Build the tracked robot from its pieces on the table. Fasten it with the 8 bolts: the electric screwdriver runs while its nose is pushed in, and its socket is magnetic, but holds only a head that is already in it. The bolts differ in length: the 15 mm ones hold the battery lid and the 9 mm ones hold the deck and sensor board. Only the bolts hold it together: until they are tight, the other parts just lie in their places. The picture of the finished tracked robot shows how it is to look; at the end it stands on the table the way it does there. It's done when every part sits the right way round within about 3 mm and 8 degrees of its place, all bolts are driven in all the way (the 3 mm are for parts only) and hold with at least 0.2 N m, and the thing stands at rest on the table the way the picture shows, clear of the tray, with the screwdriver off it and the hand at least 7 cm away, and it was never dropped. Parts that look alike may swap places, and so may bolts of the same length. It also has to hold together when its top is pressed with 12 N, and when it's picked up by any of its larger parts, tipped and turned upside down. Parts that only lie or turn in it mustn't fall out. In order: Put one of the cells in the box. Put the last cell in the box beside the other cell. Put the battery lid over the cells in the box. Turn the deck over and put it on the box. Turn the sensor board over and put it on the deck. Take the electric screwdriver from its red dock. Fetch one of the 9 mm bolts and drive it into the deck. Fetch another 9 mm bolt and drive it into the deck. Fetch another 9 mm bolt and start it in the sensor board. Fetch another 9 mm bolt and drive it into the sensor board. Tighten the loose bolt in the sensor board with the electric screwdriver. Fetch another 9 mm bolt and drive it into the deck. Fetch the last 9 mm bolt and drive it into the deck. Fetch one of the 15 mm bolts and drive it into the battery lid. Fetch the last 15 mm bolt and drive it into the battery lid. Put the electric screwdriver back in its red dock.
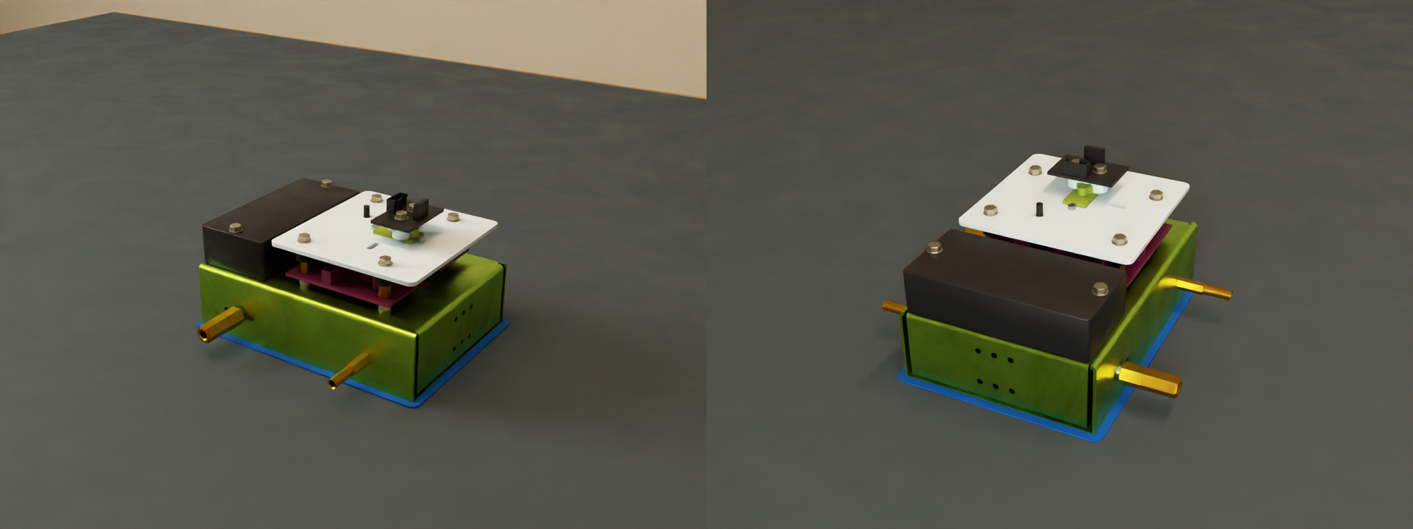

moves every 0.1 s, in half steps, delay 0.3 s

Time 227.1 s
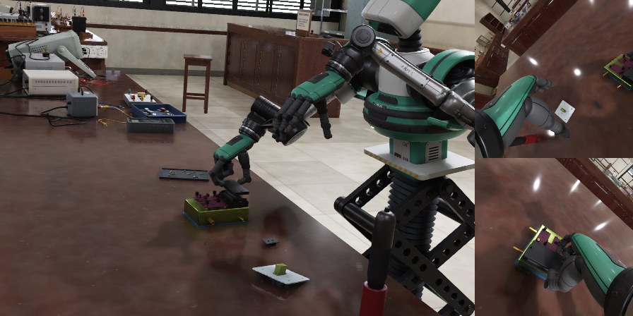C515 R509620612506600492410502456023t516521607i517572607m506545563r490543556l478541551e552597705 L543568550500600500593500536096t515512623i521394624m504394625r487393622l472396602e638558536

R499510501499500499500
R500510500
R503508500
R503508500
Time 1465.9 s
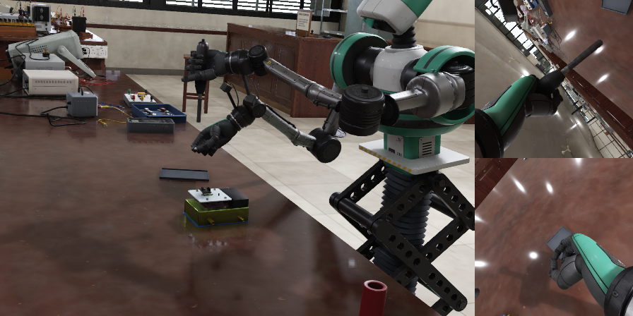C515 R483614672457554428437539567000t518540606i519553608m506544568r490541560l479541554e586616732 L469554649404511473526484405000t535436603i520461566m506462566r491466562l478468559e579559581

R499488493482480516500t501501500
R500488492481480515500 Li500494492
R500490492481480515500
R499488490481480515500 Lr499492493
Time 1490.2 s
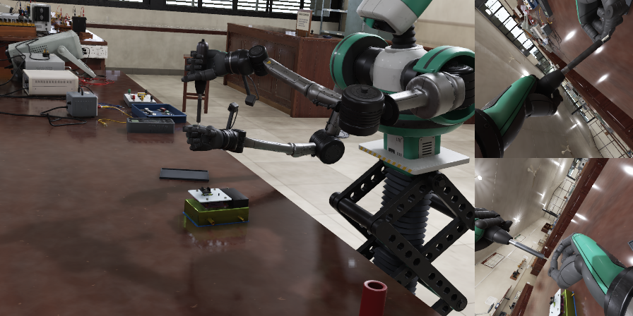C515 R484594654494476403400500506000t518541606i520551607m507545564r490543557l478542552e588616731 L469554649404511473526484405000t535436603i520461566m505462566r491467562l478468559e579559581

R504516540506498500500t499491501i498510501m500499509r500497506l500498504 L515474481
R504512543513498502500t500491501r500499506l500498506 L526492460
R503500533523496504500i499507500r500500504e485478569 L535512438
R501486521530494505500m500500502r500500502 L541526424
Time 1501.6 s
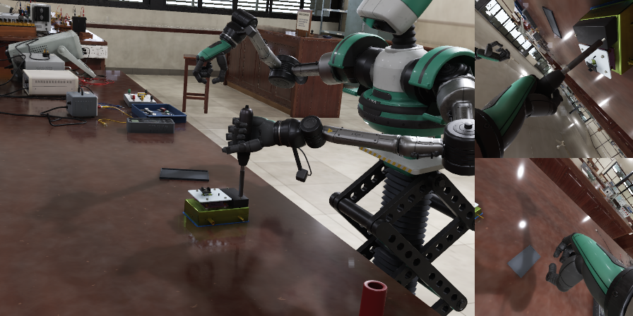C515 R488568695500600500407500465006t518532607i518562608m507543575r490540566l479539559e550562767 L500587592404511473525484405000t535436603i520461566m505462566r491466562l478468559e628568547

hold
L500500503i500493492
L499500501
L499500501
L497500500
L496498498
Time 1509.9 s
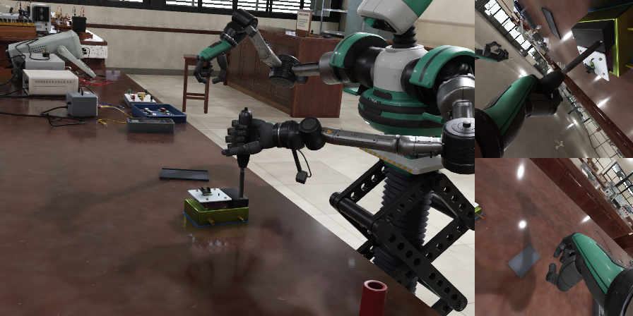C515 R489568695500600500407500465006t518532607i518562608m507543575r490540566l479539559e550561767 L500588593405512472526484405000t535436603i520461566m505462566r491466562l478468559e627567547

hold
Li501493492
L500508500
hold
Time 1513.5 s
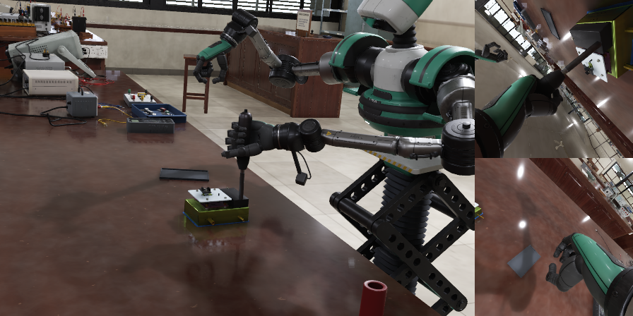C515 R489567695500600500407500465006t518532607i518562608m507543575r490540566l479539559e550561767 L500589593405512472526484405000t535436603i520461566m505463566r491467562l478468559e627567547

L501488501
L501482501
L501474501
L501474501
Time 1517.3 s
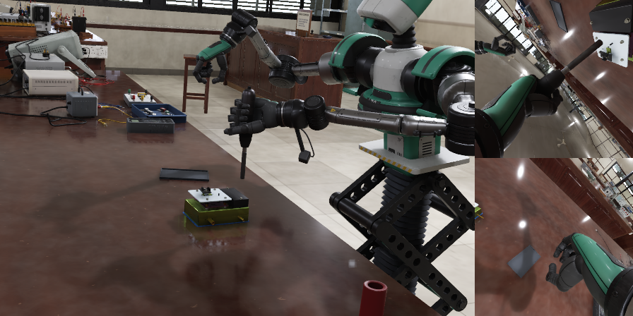C515 R488568695500600500407501465006t518532607i518562608m507543575r490540566l479539559e550561767 L501575592405511472526485405000t535436603i520461566m506463566r491467562l478468559e627558545

hold
hold
Lm499492494
hold
hold
hold
hold
hold
hold
hold
hold
Li500494491
Lm500492494
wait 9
Lm500493493
hold
Lr500491493
hold
hold
hold
hold
Lm500492494
hold
Lr499492492
hold
hold
hold
Lr499492493l500490488
Li501494492
hold
hold
Lr498492493
hold
hold
hold
hold
Li500494492m499492494
L504496496501496501500
L510492485503488506500r499492492
L517488471504480510500
L521482461505474514500
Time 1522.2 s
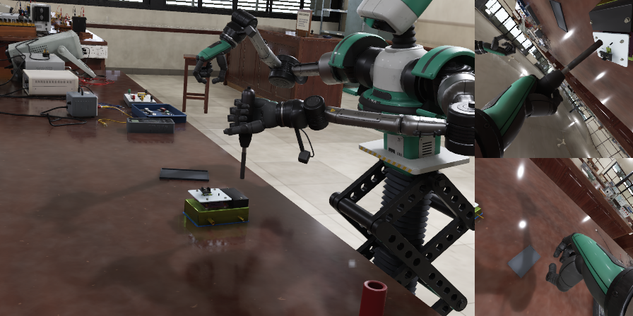C515 R488568695500600500407501465006t518532607i518562608m507543575r490540566l479539559e550561767 L501575592405510472526485405000t535436603i520461566m505462566r490467562l478468559e627558545

L527480450506470516500
L529480440505470517500r500492493
L532482432505470517500
L535484424502472514500
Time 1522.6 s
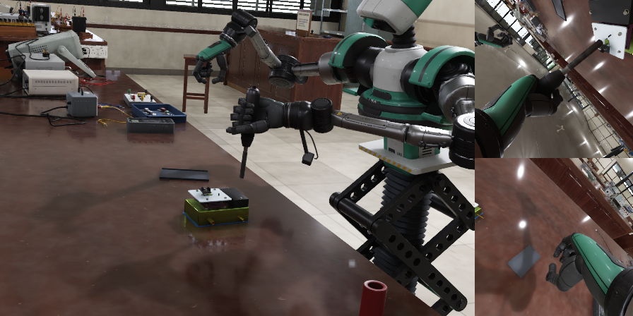C515 R488568695501600500407501464006t518532607i518562608m507543575r490540566l479539559e550561767 L504573586408505460539489409000t535436603i520461566m505462566r490467562l478468559e632566546

L537484417501476513500m500493493
L539486415500480511500
L540490414498482507500
L540492414498486504500
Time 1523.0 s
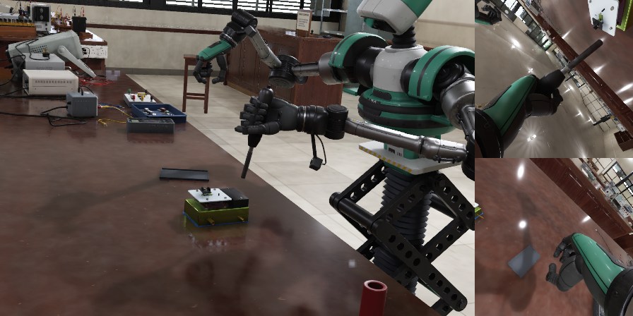C515 R488568695501600500407501464006t518532607i518562608m507543575r490540566l479539559e550562767 L511569571419496442558498419000t535436603i520461566m505462566r491467562l478468559e641572547

L539494412498490504500l499491488
L540496411497490503500
L540496411499492501500
L537494417500494500500r499492493
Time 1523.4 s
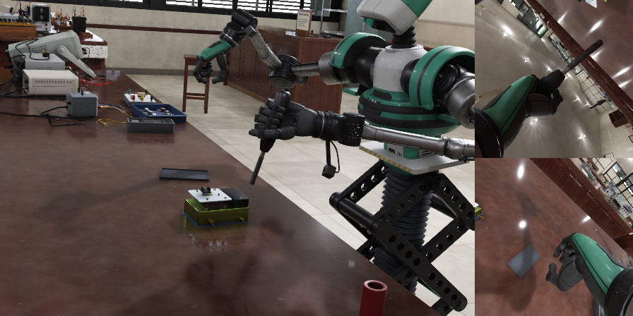C515 R488568695501600500407501464006t518532607i518562608m507543575r490540566l479539559e550561767 L519566553427490433567501426000t535436603i520461566m505463566r491467562l478468559e653568546

L536496421499496499500
L536496418m500492494
L539498409497496497500
L543498405
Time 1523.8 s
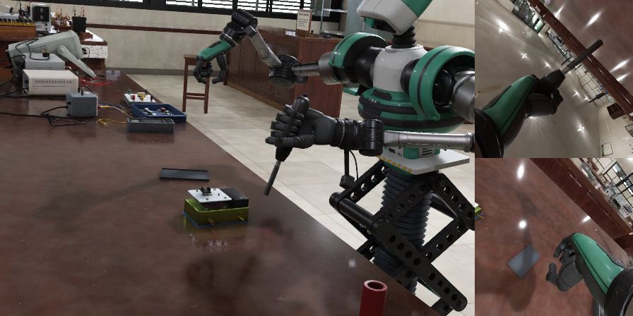C515 R488568695501600500407500464006t518532607i518562608m507543575r490540566l479539559e550561767 L527566534430488430571501429000t535436603i520461566m505463566r491467562l478468559e662560546

L543500408499498496500
L540502411502500493500
L536502412500502492500e481540515
L536504412502502490500l500490488
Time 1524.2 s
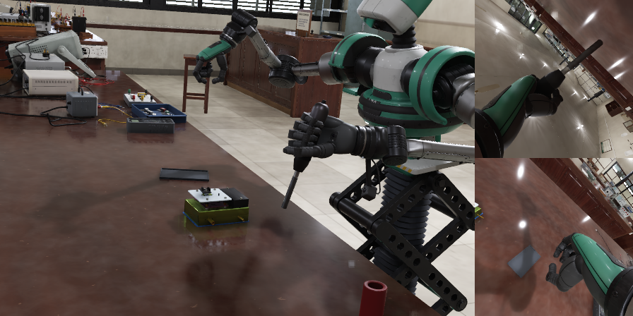C515 R488568695501600500407501465006t518532607i518562608m507543575r490540566l479539559e550562767 L536566514431488429572499430000t535436603i520461566m506463566r491467562l478468559e668577554

L537506411503502489500r498492492
L539504412503502489500
L539506412505502487500
L536506409505504485500
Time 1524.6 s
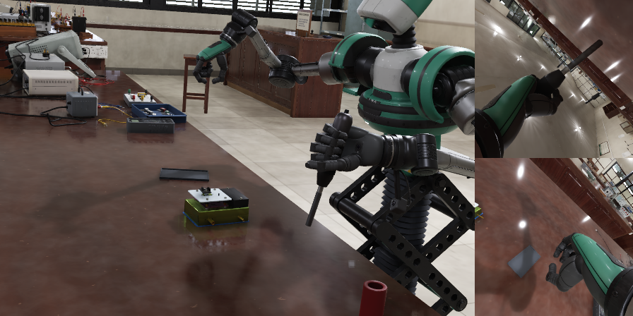C515 R488568695500600500407500465006t518532607i518562608m507543575r490540566l479539559e550562767 L543567497429491430571495429000t535436603i520461566m506462566r491466562l478468559e665583556

L535506411505506482500
L533506415505504482500
L531506428505504485500r499492492
L525502447505502487500
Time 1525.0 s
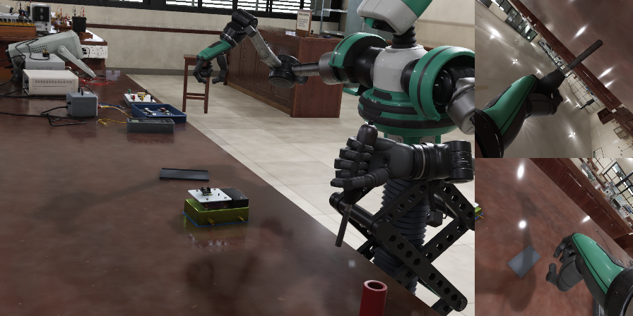C515 R488568695500600500407500465006t518532607i518562608m507543575r490540566l479539559e550561767 L551569478427499432568490427000t535436603i520461566m506462566r490467562l478468559e660578552

L515498469503500492500
L506498486
Lr500492493
hold
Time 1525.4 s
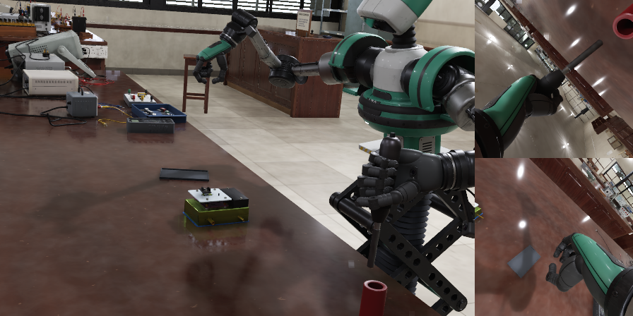C515 R488568695500600500407500465006t518532607i518562608m507543575r490540566l479539559e550561767 L558571462425509435564485424000t535436603i520461566m506462566r490467562l478468559e650568546

L500496503501500499500
hold
hold
hold
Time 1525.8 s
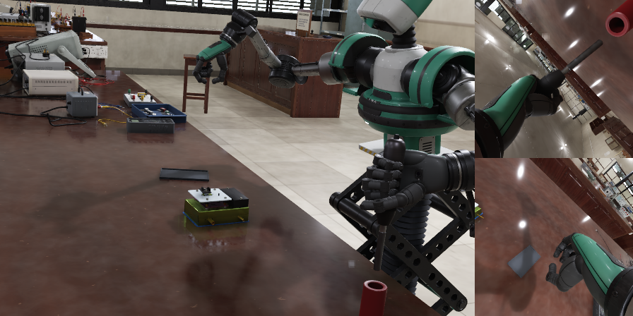C515 R488568695500600500407501465006t518532607i518562608m507543575r490540566l479539559e550562767 L558571461425510435564484425000t535436603i520461566m506462566r491467562l478468559e649567546

hold
hold
Lr499492492
hold
hold
hold
Lm499493493
hold
hold
hold
hold
Lr498492493
Ll500490489
hold
Li500494492
Lm500492494
hold
Lr499492492
hold
Lr500492492
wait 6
L503506503501500499500
L508520506
L511532506
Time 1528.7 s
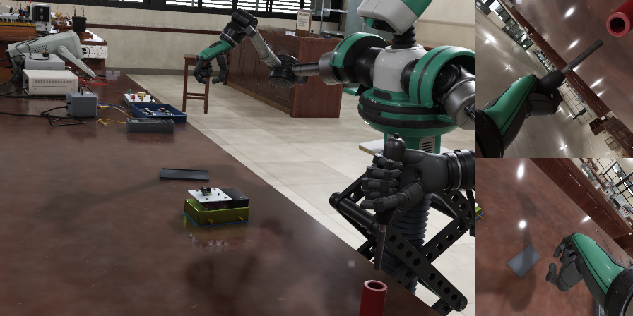C515 R488568695500600500407501465006t518532607i518562608m507543575r490540566l479539559e550562767 L558571461425510435564484425000t535436603i520461566m505462567r491467562l478468559e649567546

L508536503m500493493
L503536503501500499500i500494491
L501536501
L501538501
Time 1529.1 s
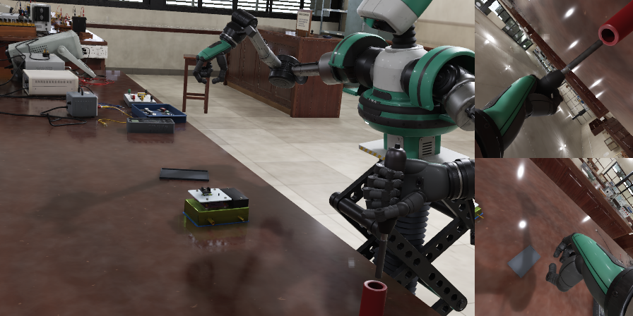C515 R488568695500600500407500464006t518532607i518562608m507543575r490540566l479539559e550562767 L560576462425510435564484425000t535436603i520461566m505462567r491467562l478468559e650569546

L501540501
L501540501r499492493
L500538503
L499536501l499490489
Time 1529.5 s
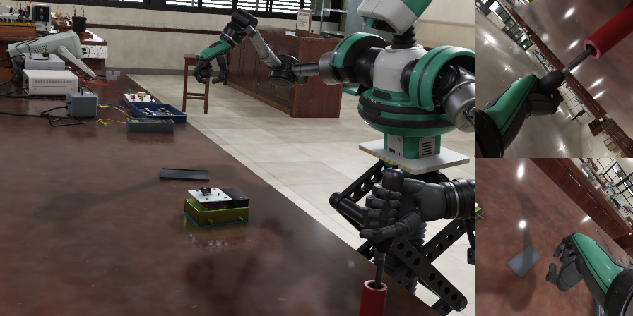C515 R488568695500600500407501465006t518532607i518562608m507543575r490540566l479539559e550562767 L560585462425511435564485424000t535436603i520461566m506463566r491467562l478468559e650572547

L499534501
L499524501
L501510501
hold
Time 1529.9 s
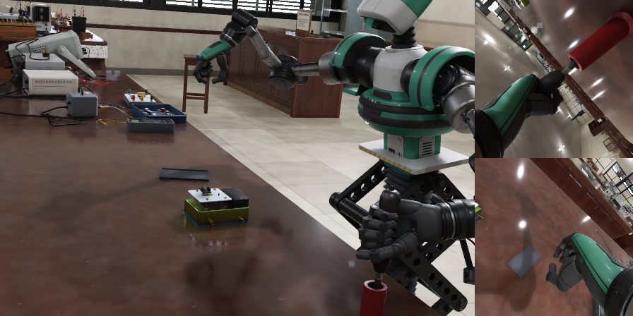C515 R488568695500600500407500465006t518532607i518562608m507543575r490540566l479539559e550561767 L560594462425511435564485424000t535436603i520461566m506463566r491466562l478468559e646576549

hold
hold
hold
L500502500m500492494r498492492
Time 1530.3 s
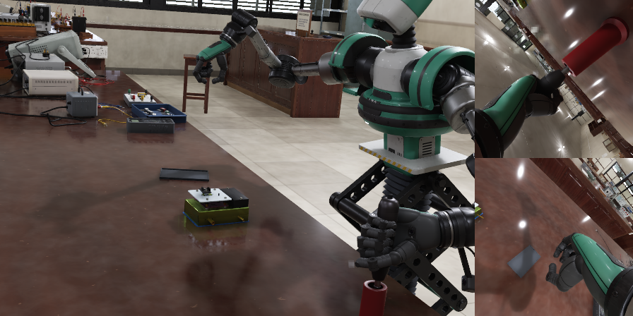C515 R488568695500600500407500465006t518532607i518562608m507543575r490540566l479539559e550562767 L560596462425511435564484424000t535436603i520461566m506463566r491466562l478468559e646576549

L500506500
L500508503
L500508503r499492492
L501508501
L500508500i501494491
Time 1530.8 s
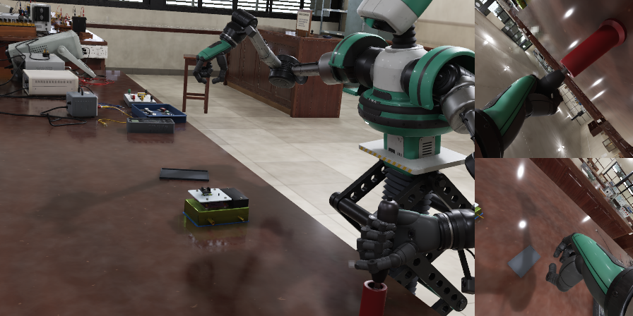C515 R488568695500600500407501465006t518532607i518562608m507543575r490540566l479539559e550562767 L560597462425511435564484424000t535436603i520461566m506462567r490467562l478468559e645576549

L500508500
L501508501
L501508501
L500508500
